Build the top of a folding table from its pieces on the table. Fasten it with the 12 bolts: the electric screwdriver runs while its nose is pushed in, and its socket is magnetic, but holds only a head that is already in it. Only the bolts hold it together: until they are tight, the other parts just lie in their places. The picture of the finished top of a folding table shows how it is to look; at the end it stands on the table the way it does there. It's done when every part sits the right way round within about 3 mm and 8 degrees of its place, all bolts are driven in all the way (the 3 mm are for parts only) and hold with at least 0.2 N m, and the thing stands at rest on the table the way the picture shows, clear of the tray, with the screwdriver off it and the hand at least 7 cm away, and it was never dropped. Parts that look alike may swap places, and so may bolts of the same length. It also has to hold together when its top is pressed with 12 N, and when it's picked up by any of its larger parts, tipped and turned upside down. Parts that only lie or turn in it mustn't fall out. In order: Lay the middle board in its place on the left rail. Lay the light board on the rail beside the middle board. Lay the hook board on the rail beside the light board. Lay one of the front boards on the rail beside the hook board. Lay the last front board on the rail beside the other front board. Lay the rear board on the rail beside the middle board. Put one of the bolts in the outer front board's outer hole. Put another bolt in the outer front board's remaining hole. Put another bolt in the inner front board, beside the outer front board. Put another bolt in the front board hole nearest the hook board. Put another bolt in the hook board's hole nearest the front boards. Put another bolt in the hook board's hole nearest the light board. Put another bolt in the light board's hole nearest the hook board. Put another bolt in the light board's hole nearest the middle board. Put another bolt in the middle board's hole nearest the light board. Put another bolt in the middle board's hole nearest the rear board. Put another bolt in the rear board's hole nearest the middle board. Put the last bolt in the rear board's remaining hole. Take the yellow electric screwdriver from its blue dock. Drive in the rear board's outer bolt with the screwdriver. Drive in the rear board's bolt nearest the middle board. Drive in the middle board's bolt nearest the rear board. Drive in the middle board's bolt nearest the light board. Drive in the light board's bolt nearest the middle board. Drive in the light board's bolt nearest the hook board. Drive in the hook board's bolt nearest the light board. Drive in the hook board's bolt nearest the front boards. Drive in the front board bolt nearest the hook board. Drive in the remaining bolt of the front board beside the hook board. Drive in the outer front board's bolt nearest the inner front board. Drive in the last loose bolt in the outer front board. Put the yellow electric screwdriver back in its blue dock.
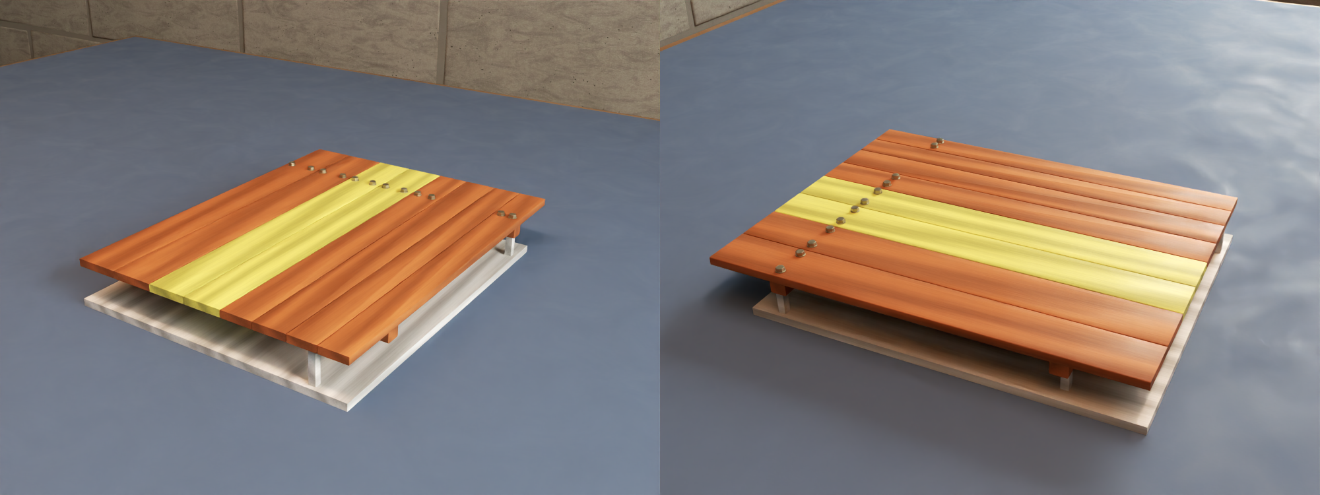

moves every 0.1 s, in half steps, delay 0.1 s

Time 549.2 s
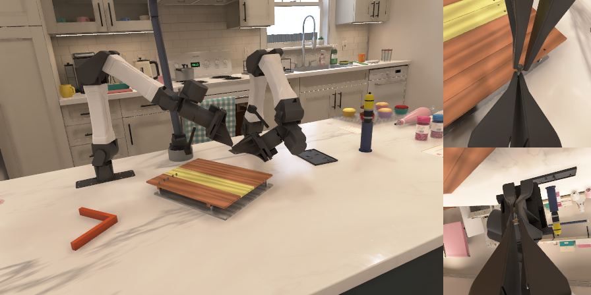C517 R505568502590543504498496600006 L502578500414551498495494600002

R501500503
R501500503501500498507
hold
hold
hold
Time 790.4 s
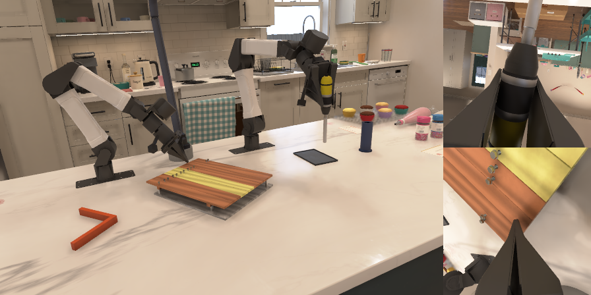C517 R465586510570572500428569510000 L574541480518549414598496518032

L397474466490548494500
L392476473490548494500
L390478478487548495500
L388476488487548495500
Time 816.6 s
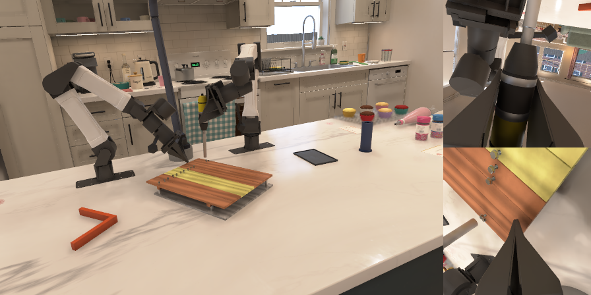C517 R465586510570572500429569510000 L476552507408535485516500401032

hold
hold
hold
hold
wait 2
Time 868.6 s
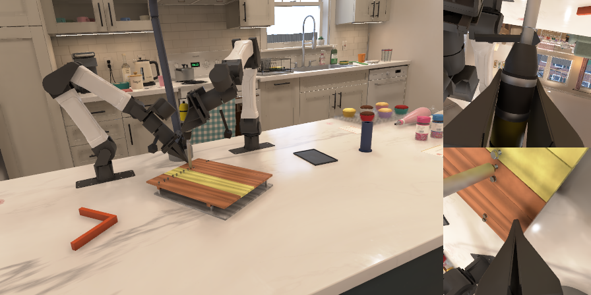C517 R465586510570572500429569510000 L463555491408539492510503400032

L506502500
L505502504
L501502507
L500504504
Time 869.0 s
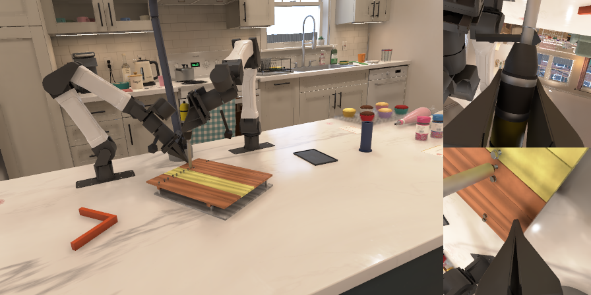C517 R465586510570572500429569510000 L463555491408539493509503400032

L502508501
L504514502504498495500
L507522503507496494500
L509530504510496491500
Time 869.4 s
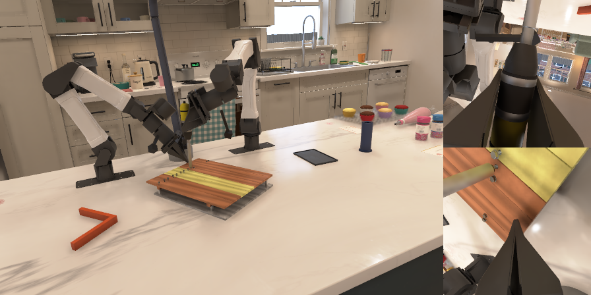C517 R465586510570572500429569510000 L463555491408539493509503400032

L508534506511496489500
L511536505
L511536505
hold
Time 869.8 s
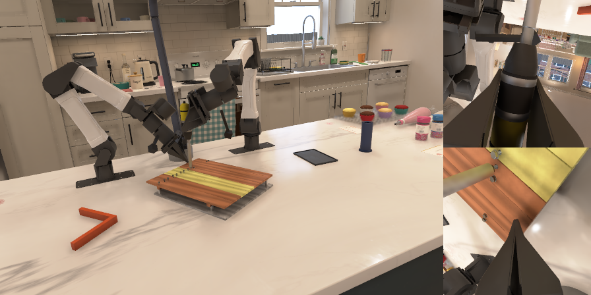C517 R465586510570572500429569510000 L463555491408539493509503400032

hold
hold
hold
hold
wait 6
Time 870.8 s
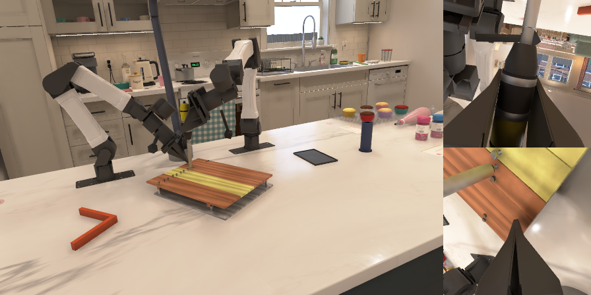C517 R465586510570572500429569510000 L463555491408539493509503400032

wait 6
L509534504
L508530506509496493500
L507520505507498494500
L500508504501500498500
L498496499497500501500
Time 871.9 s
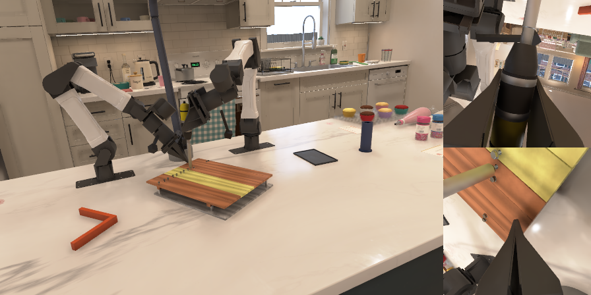C517 R465586510570572500429569510000 L463555492408539493508503400032

L494486498495500502500
L492480499494500504500
L490476498
L492476494
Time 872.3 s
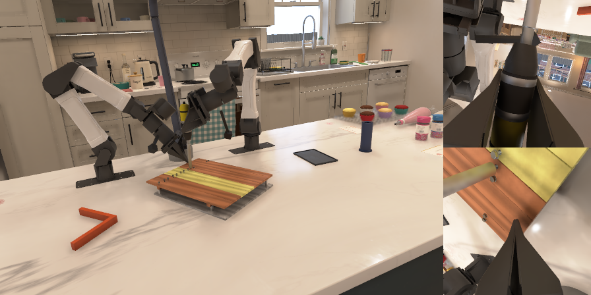C517 R465586510570572500429569510000 L463555491408538493509503400032

L494478493
L497480492493504506500
L497480492
L498478495
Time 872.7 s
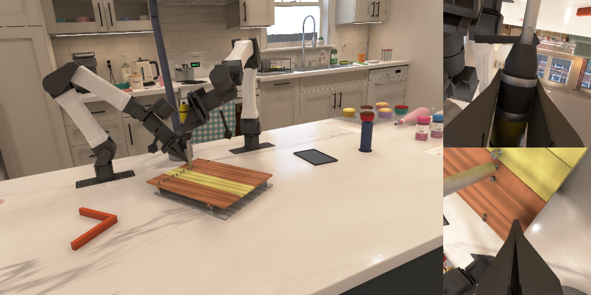C517 R465586510570572500429569510000 L463555491408539493509503400032

L499476497
L500476500
L497474503491502505500
L494474504
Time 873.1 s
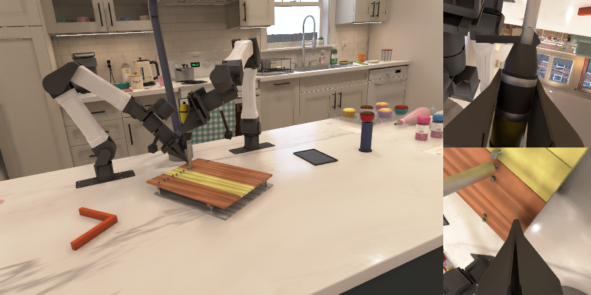C517 R465586510570572500429569510000 L463555491408539493509503400032

L493476501
L493478497
L494480493494502504500
L497482492496502505500
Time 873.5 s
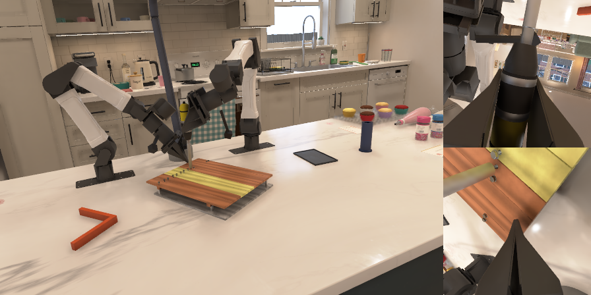C517 R465586510570572500429569510000 L463555491408539493509502400032

L497486497497502503500
L502494501499500502500
L505506504503498497500
L506518507507498494500
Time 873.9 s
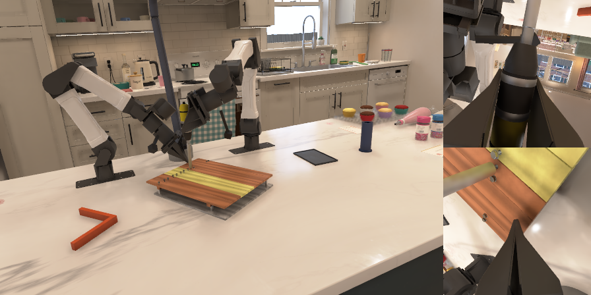C517 R465586510570572500429569510000 L463555491408539493509503400032

L510524508509496493500
L514526508510494491500
hold
hold
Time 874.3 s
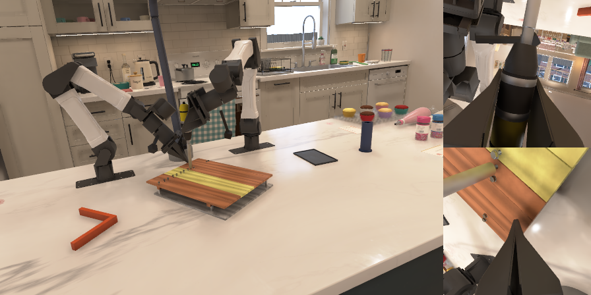C517 R465586510570572500429569510000 L463555491408539493509503400032

L511528509
hold
L512528507512494492500
L512528507
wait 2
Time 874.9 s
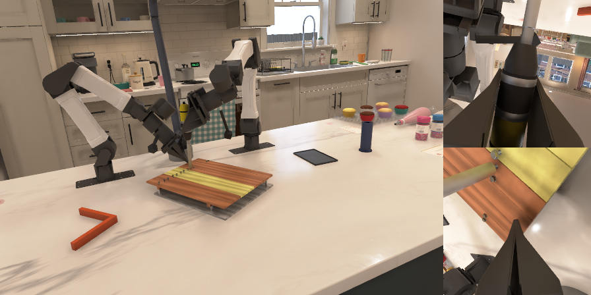C517 R465586510570572500429569510000 L463555491408539493509503400032

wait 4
L511530509
L512538512514494488500
L514548514517494485500
L522560514522490483500
L528570516526490478500
L526578522529490477500
L529582523530488476500
L531582524
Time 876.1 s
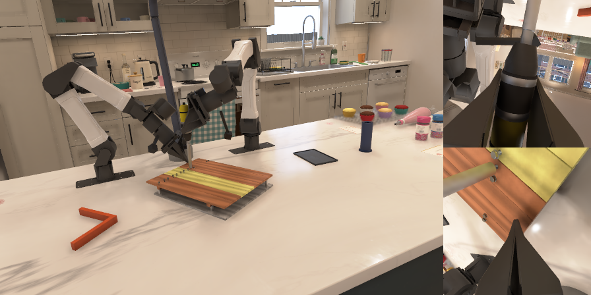C517 R465586510570572500429569510000 L463556491409540493509503400032

L531582524532488474500
L531582524532488474500
L530584526
L531584524
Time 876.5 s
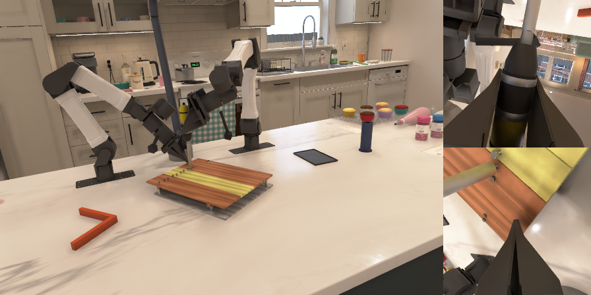C517 R465586510570572500429569510000 L463557491409540493509503400032

L529586525
L531586524
L531586524
L531588524
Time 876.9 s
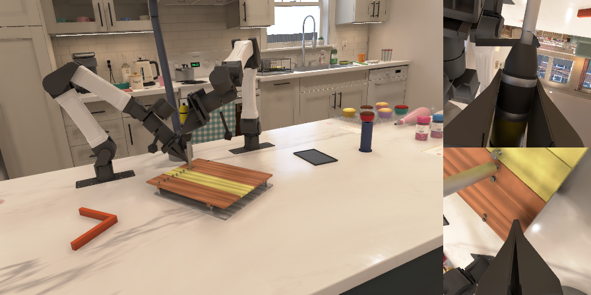C517 R465586510570572500429569510000 L463557491409540493509503400032

hold
hold
L530588526
hold
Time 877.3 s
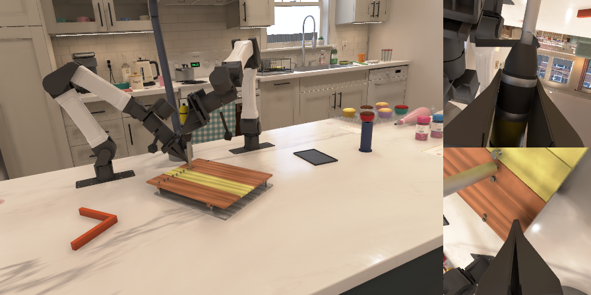C517 R465586510570572500429569510000 L463557491409540493509503400032

hold
L530588526
hold
hold
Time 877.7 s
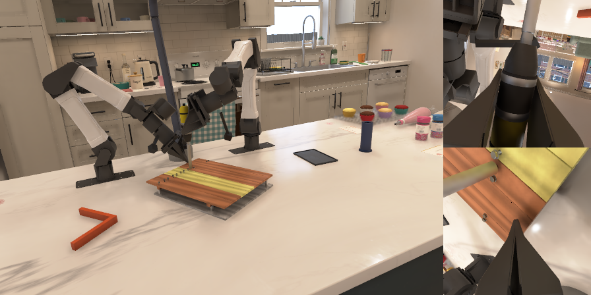C517 R465586510570572500429569510000 L463557491409540493509503400032

L530590526
L529590525
hold
L531590524
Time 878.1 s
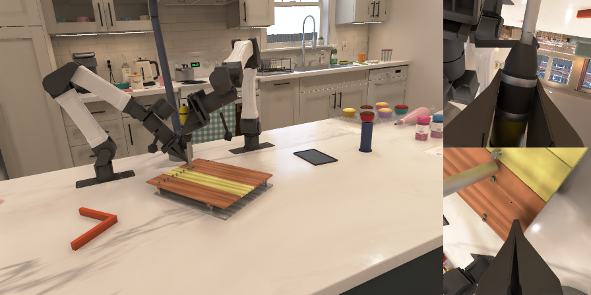C517 R465586510570572500429569510000 L463557491409540493509503400032

hold
L531592524
hold
hold
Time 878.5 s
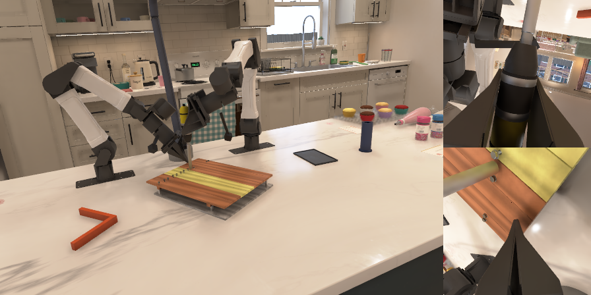C517 R465586510570572500429569510000 L463558491409540493509503400032

L529594525
hold
hold
hold
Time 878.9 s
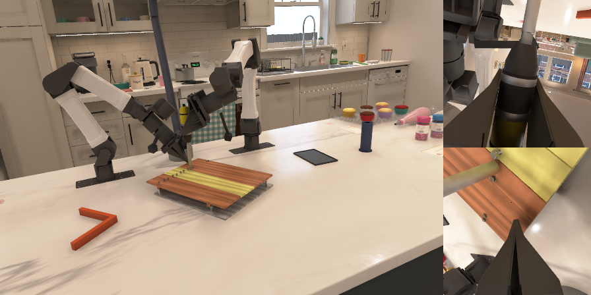C517 R465586510570572500429569510000 L463558491409540493509503400032

L530594526
hold
hold
L528594527
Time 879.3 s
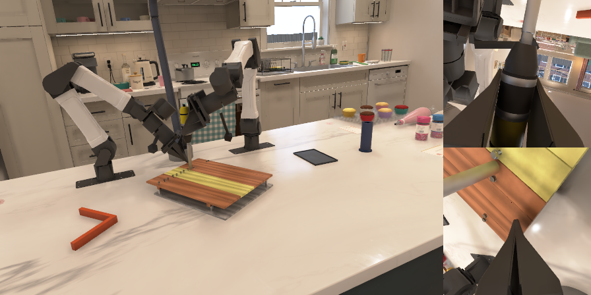C517 R465586510570572500429569510000 L463558491409540493509503400032

L528594527532490474500
hold
hold
hold
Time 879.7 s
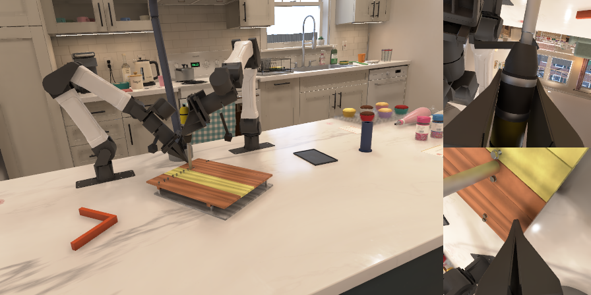C517 R465586510570572500429569510000 L463558491409540493509503400032

hold
hold
hold
hold
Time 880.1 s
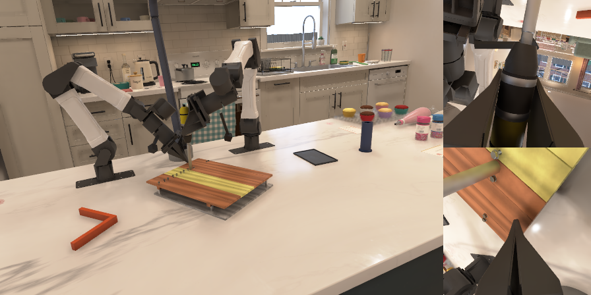C517 R465586510570572500429569510000 L463558491409540493509503400032

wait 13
L529590525
L529584523530490476500
L526574520526490478500
L522562516521492481500
L517548511518494484500
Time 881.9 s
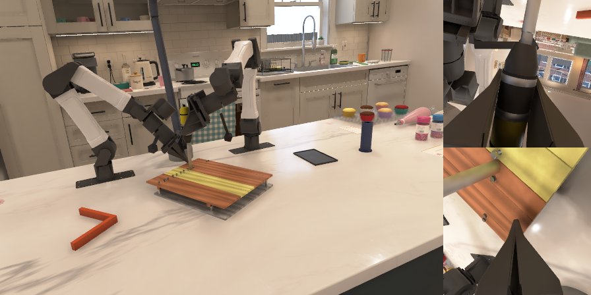C517 R465586510570572500429569510000 L463558491408540493509503400032

L515534506514494488500
L512524503508496490500
L507510503502498494500
L504496500498498499500
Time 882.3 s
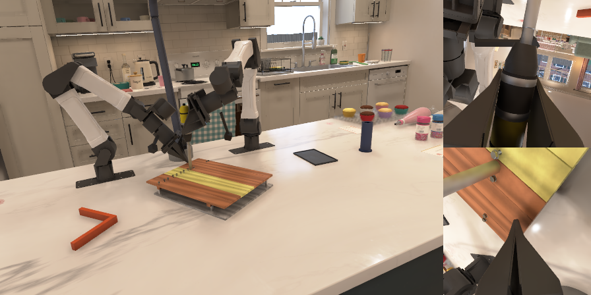C517 R465586510570572500429569510000 L463556491408539493509503400032

L501482498495500502500
L497468497489502506500
L492454494485504509500
L488442493481506514500
L487430490476508516500
L482424490473510517500
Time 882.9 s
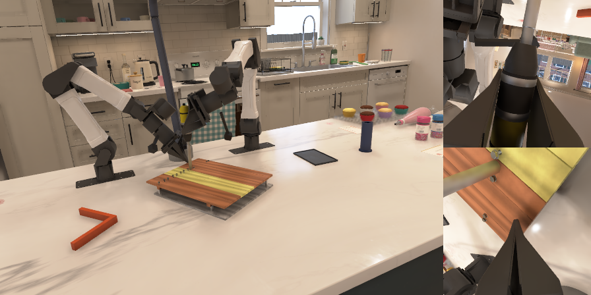C517 R465586510570572500429569510000 L463556491408538492509502400032

L486418488473510519500
hold
L482418490
hold
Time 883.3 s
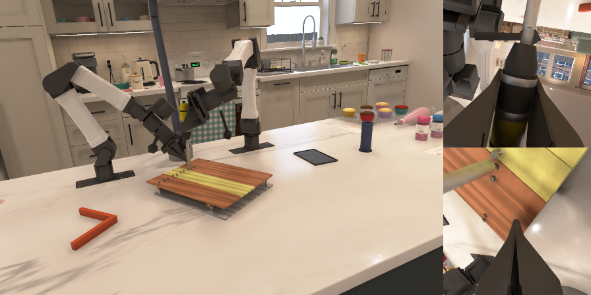C517 R465586510570572500429569510000 L462553490407536493508501400032

L489442495477508514500
hold
hold
L491460501
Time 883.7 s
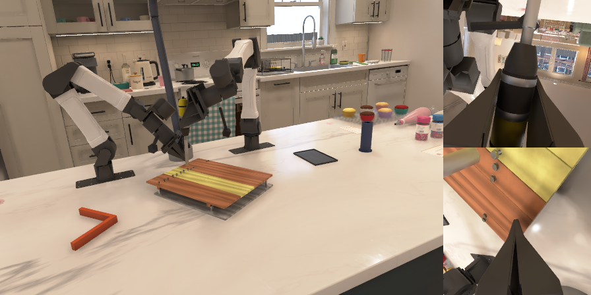C517 R465586510570572500429569510000 L462550489407535492508497400032

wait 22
L489464500488506508500
L486466496492506508500
L485470494496504505500
L484476491497502503500
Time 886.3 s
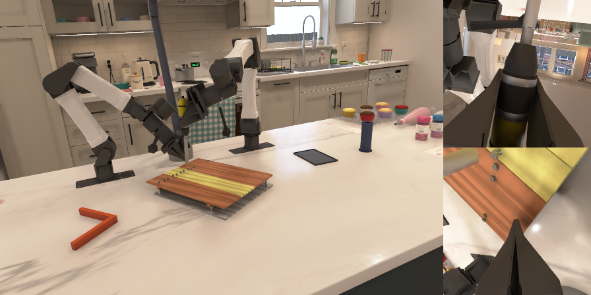C517 R465586510570572500429569510000 L461550489407535492508498400032

L486482492499502502500
L490484492
L492484492496504505500
L491482496
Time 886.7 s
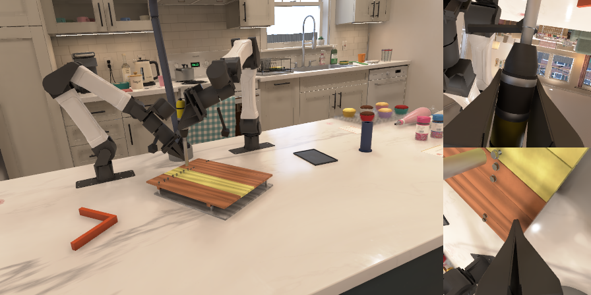C517 R465586510570572500429569510000 L461552488408538493509502400032

L489478495491504507500
hold
L493476495
hold
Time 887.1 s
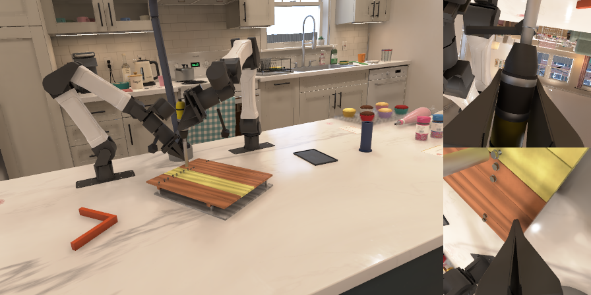C517 R465586510570572500429569510000 L460552488408538493509502400032

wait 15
L493474497491504507500
L493472497488504508500
L492474499
L493478501489504506500
L495482502490504504500
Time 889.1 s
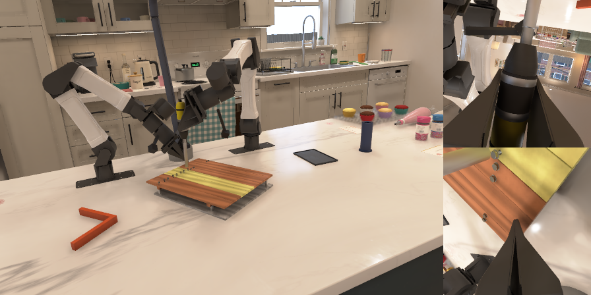C517 R465586510570572500429569510000 L460553488408538493509501400032

L497486503492502503500
L498492504497502503500
L500498504500500500500
L499500508
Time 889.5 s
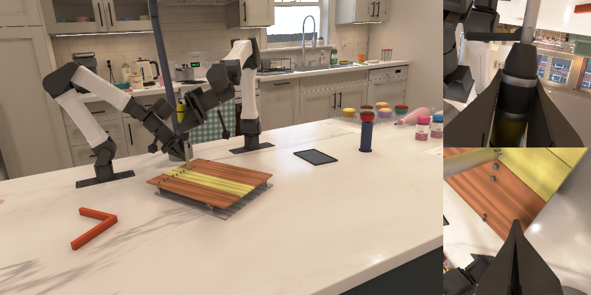C517 R465586510570572500429569510000 L461555488408539492509502400032

L501502507500500500500
L496504505503500499500
L494508500504500500500
L494508498
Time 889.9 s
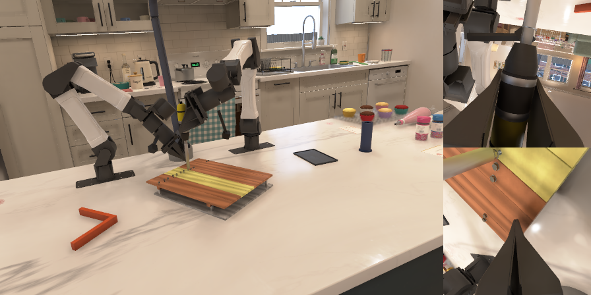C517 R465586510570572500429569510000 L461555489408539492509501400032

L500508496
L502508494
L503506497
L504504500
